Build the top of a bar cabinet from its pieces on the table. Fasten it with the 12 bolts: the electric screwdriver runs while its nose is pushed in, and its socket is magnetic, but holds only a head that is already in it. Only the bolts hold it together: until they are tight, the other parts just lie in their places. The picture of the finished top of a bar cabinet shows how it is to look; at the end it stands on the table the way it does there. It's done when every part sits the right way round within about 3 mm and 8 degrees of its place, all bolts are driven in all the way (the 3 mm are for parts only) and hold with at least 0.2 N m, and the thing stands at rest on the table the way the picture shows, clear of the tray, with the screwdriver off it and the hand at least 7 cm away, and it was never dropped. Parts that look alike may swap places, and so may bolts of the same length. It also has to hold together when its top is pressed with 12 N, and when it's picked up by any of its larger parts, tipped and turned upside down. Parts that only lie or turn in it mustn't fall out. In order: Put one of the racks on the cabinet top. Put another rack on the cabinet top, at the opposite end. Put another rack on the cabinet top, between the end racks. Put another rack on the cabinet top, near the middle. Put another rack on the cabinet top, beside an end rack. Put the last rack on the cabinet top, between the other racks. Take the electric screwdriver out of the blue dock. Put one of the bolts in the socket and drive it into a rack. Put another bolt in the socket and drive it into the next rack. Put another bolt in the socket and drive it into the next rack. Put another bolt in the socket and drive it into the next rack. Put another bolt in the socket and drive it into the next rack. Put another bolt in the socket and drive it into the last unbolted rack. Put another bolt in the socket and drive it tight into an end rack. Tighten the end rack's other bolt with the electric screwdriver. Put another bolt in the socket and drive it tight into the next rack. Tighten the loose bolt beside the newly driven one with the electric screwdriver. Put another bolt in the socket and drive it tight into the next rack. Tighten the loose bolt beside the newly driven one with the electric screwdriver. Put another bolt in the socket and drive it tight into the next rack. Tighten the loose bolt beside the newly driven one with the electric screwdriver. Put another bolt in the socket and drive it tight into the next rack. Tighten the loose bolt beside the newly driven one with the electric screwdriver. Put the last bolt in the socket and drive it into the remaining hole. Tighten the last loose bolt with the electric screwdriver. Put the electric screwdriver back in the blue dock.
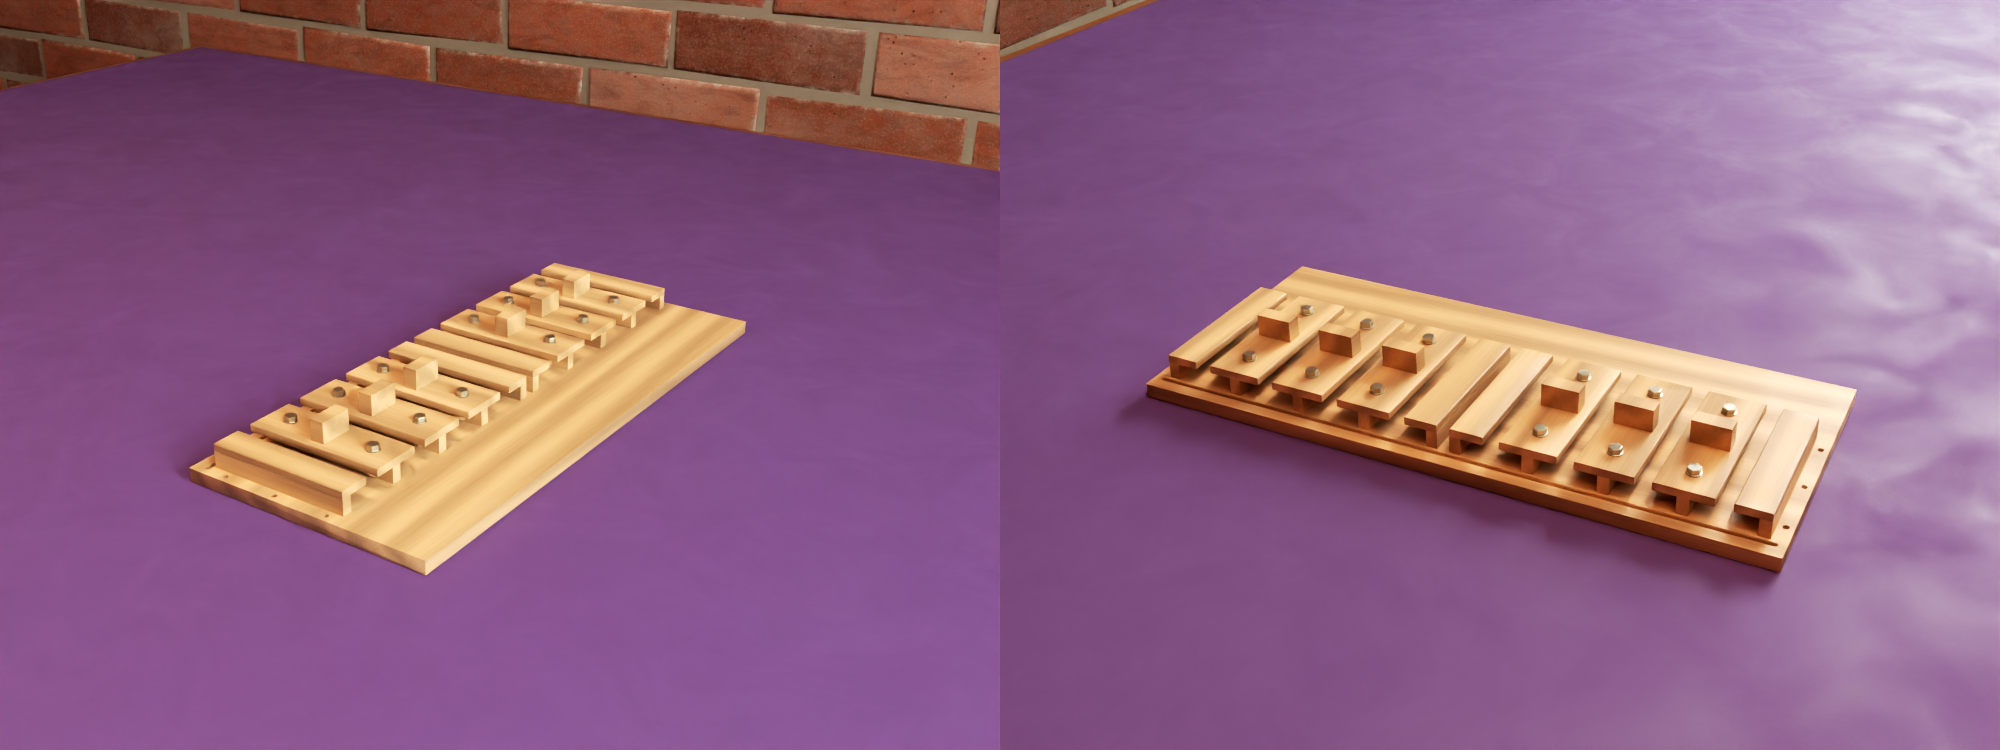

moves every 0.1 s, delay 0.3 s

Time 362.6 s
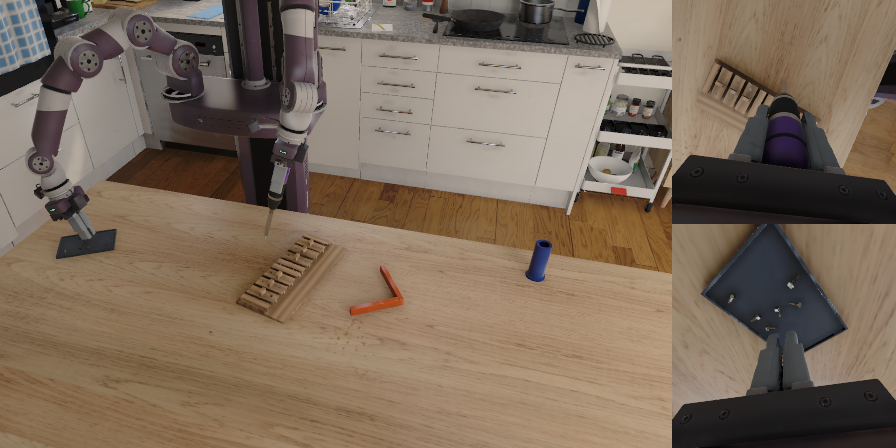C536 R330711532527596494524499597007e342601569 L466664520475597497510506599035e479554565

L518498500504481492500
L517499501503481492500
L517499501502482493500
L517501501502484494500
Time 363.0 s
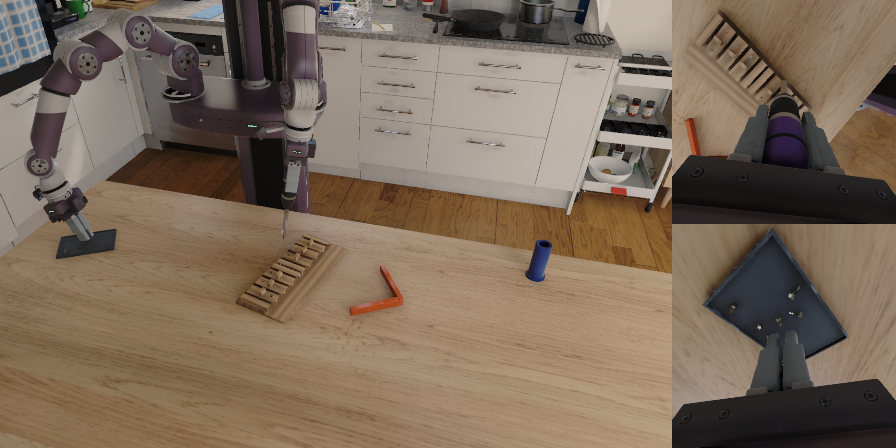C536 R330711532526596494524499597007e342601569 L474663520486599498483500598035e479552565

L517503501501486494500
L515504501501490495500
L513504501500493497500
L510504501500495498500
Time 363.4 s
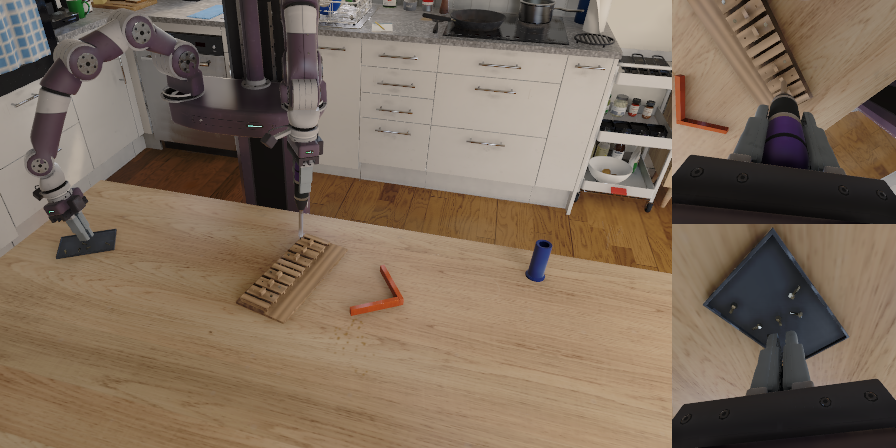C536 R330711532526596494524499597007e342601569 L481664520496600499460500592035e480553564

L508504502
L505502502
hold
hold
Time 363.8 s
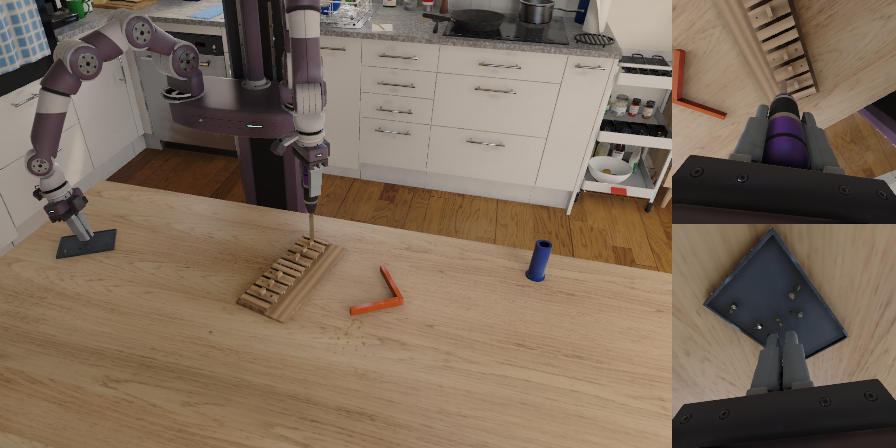C536 R330711532526596494524499597007e342601569 L485667520500600499453500588035e481554562

hold
hold
hold
hold
hold
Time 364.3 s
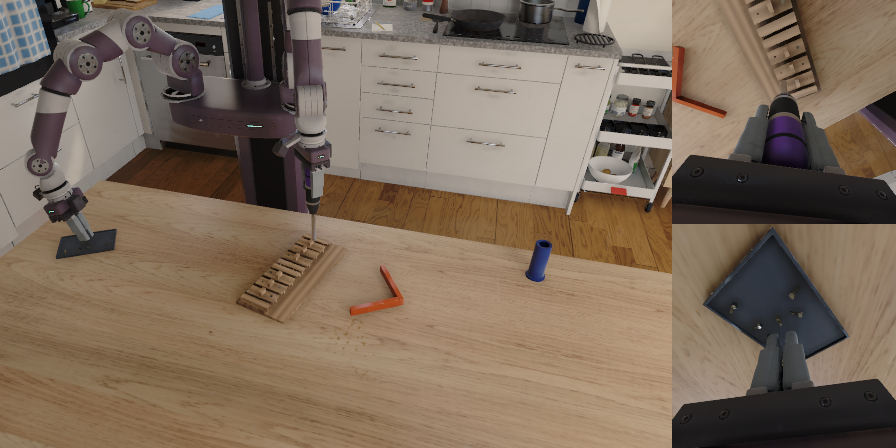C536 R330711532526596494524499597007e342601569 L486667520500600499453501588035e482554562

hold
hold
hold
hold
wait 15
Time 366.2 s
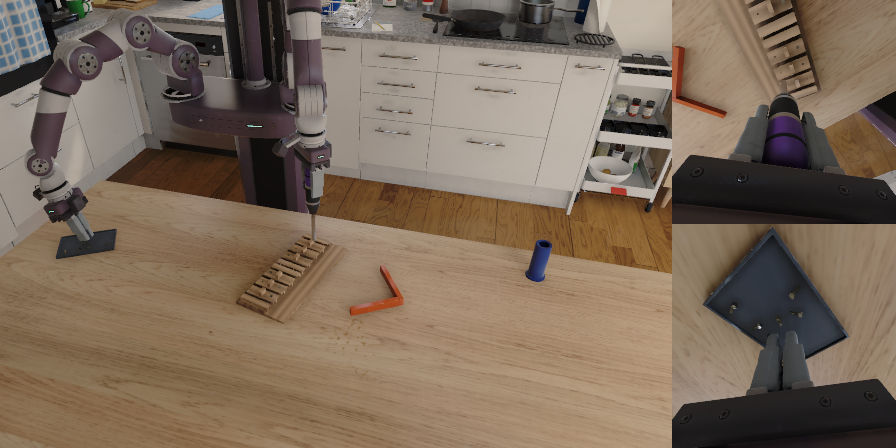C536 R330711532526596494524499597007e342601569 L486667520500600499453501588035e482554562

hold
hold
hold
hold
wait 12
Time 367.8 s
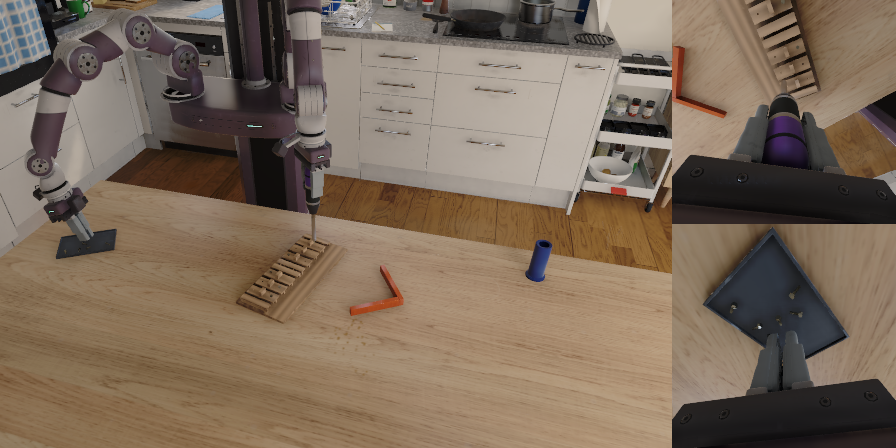C536 R330711532526596494524499597007e342601569 L486667520500600499453501588035e482554562

hold
hold
hold
hold
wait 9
